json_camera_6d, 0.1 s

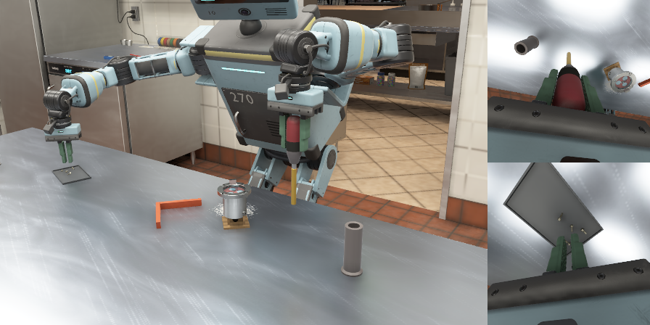R -614 -12 1784, 4 94 34, -100 5 -4, 10. L 111 -41 1116, 2 94 34, -80 -19 57, 36. Base. Camera 630, -3 -94 -34
{"right": {"position": [-0.614, -0.012, 1.784], "rotation": [0.054, 0.342, -0.938, -0.998, 0.052, -0.039], "gripper": 0.010}, "left": {"position": [0.111, -0.041, 1.116], "rotation": [-0.599, 0.287, -0.748, -0.801, -0.186, 0.570], "gripper": 0.036}, "base": [0.000, 0.000, 0.000]}

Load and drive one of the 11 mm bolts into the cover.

{"right": {"position": [-0.617, 0.004, 1.793], "rotation": [-0.076, 0.346, -0.935, -0.997, -0.001, 0.081], "gripper": 0.010}, "left": {"position": [0.111, -0.042, 1.116], "rotation": [-0.599, 0.286, -0.748, -0.801, -0.185, 0.570], "gripper": 0.026}, "base": [0.000, 0.000, 0.000]}
